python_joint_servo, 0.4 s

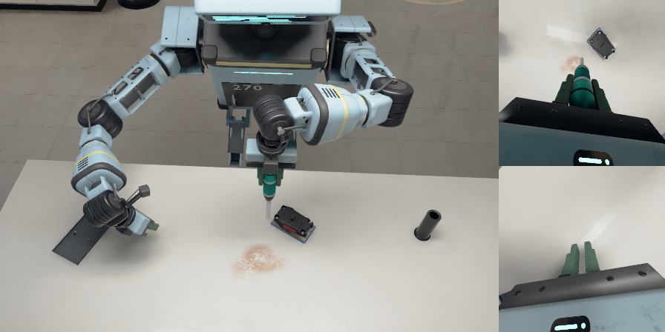R joints 97 44 -66 71 -82 101 -122, 540 -303 65, -33 33 -89, 55 83 10, 12. L joints 134 13 -84 80 102 -101 69, 529 29 286, 1 0 -100, 0 100 0, 32. Torso joints 370. Base. Camera 1127 16 1073, -63 -4 -78, -6 100 0
right.servo_j([1.685, 0.769, -1.148, 1.232, -1.433, 1.769, -2.126])
right.gripper.move(0.012)
left.servo_j([2.346, 0.225, -1.470, 1.392, 1.779, -1.768, 1.198])
left.gripper.move(0.032)
torso.move(0.370)
base.move(0.000, 0.000, 0.000)

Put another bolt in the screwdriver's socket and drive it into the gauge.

right.servo_j([1.707, 0.902, -1.180, 1.210, -1.564, 1.708, -2.349])
left.servo_j([2.340, 0.225, -1.473, 1.393, 1.777, -1.764, 1.198])
left.gripper.move(0.000)
torso.move(0.373)
